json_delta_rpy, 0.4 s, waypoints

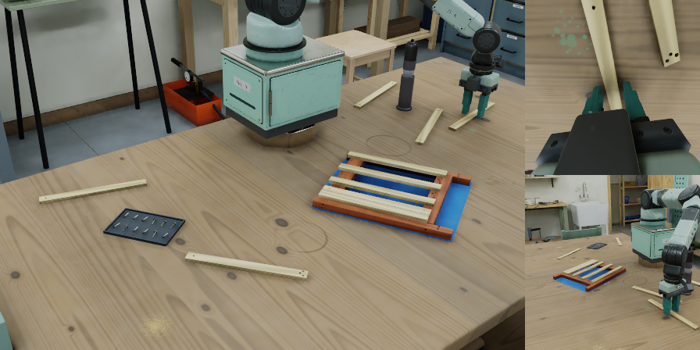R 242 520 19, 0 0 -100, -98 -20 0, 36. Camera 1258 -960 778, -71 50 -50, 58 82 0

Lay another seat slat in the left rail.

{"arm": {"position": {"x": 0.5, "y": -0.4, "z": -3.0}, "rotation": {"roll": 0.1, "pitch": 0.0, "yaw": 0.0}, "grip": 0.00}}
